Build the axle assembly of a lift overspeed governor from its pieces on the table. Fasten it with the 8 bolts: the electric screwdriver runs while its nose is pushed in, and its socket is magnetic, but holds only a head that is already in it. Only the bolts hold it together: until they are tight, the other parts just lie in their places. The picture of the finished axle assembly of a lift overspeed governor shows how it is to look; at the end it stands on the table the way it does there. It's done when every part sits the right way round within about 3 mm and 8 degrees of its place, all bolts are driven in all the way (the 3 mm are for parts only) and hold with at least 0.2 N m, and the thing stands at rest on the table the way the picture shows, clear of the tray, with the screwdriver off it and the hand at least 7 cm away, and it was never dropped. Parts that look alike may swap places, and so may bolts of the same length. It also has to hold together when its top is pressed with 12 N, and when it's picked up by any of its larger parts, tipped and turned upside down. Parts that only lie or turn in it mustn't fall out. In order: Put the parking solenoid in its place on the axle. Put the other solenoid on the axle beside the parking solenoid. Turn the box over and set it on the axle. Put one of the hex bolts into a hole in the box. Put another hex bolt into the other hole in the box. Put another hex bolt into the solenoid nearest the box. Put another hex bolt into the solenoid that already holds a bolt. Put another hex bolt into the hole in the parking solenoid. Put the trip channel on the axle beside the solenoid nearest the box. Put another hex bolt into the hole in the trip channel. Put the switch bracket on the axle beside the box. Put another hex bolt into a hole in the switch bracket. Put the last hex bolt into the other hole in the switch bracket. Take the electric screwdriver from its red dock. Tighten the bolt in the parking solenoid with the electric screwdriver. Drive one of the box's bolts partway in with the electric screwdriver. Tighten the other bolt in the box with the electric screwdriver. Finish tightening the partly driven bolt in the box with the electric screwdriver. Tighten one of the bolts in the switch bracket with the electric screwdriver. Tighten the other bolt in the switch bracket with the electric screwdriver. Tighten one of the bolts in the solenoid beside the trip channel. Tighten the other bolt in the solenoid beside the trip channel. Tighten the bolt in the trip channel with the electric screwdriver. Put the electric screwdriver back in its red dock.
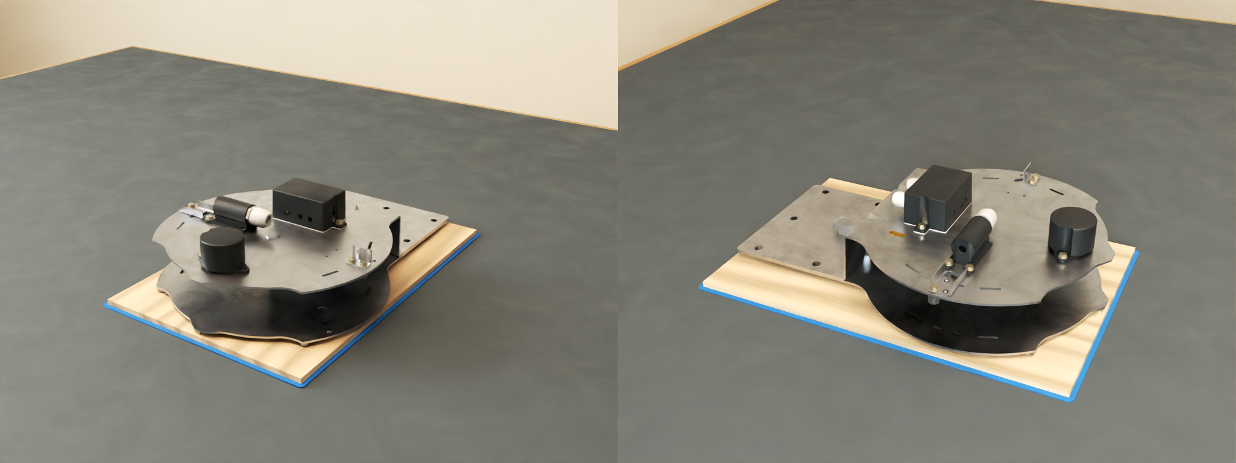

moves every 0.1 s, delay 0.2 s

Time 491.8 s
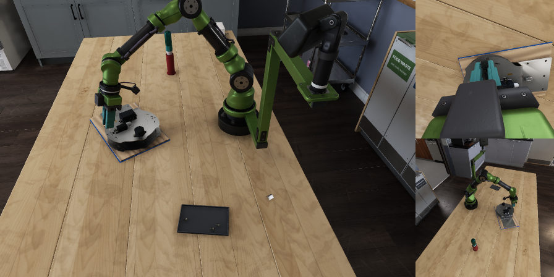C541 R412665458478596484441500581017e488573495

R500500500
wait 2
R500502500
R501507500
R501511500
R500511499
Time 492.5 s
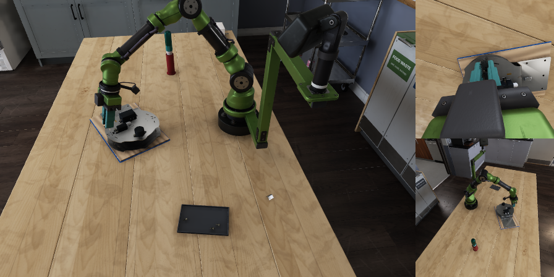C541 R413667458478596484441500581017e488574495

R500509499
R500505500500499501500
R501502500
R500500500500500500500
hold
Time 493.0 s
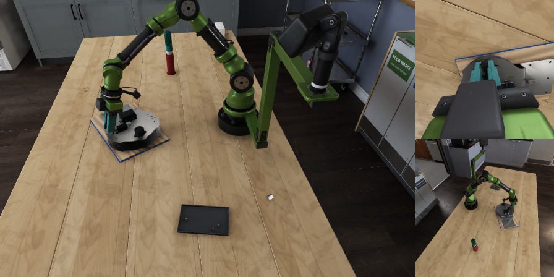C541 R413670458477596484441500581017e487575495

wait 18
R500501500
R500507500
R500511500
R500508500
R500505500
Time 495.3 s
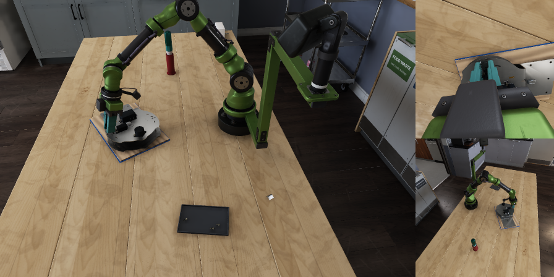C541 R413673458477596484441500581017e485576495

R500504500
R500503500
R500502500
hold
hold
